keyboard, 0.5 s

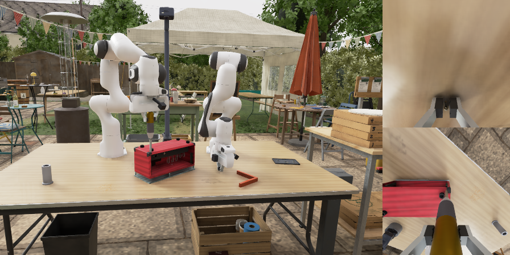R -189 203 1221, 1 100 -1, -72 0 -70, 34. L 173 509 1403, -6 100 -3, 39 -1 -92, 9. Camera 1281, 0 19 98, 100 -2 0

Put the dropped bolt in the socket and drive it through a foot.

R> f2 x10 L> f1 w1 x3
